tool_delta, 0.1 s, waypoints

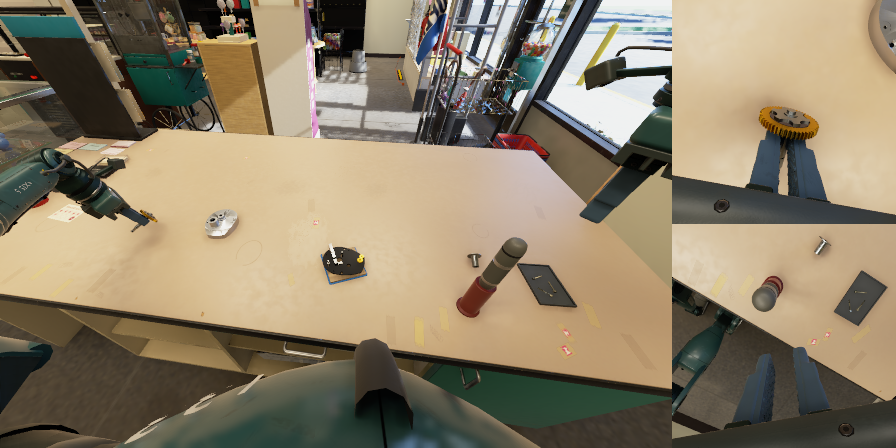R 336 194 235, 0 100 0, 79 0 61, 19. L -538 445 485, 22 94 27, 78 0 -63, 9. Base. Camera 506, 0 69 72, 100 0 0

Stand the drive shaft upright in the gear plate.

R513491500500500500501 L507515497495499494491 B500500500
